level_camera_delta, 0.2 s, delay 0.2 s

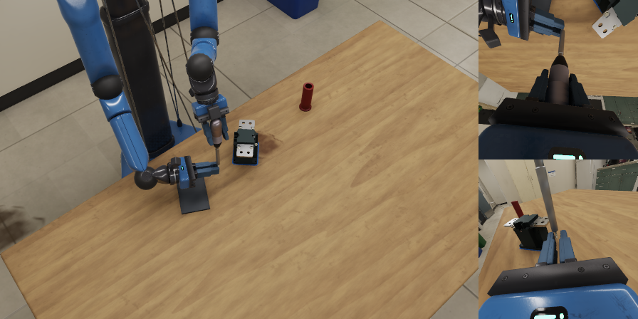R -88 1264 872, 96 11 25, 25 -1 -97, 11. L -71 1103 871, 19 88 -42, 91 -1 41, 39. Base. Camera 1359, -1 81 58, 100 1 0

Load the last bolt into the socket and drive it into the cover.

R471495493482495503516 L519469519496501499462
